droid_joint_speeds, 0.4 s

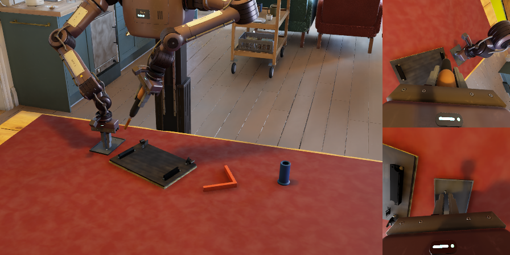R joints 44 32 -88 82 -58 -33 -54, 382 -132 25, 0 0 -100, 4 -100 0, 10. L joints 95 47 -111 109 -46 11 -67, 454 70 293, 1 -49 -87, -65 -67 37, 34. Torso joints 882. Base. Camera 1922 746 1007, -85 -27 -46, -30 95 -1

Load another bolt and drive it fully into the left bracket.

[0.00, -0.01, 0.00, -0.01, -0.01, 0.00, 0.01, 0.91, 0.00, 0.01, 0.00, -0.03, 0.01, 0.05, -0.06, 1.00, 0.000, 0.000, 0.000, 0.000]
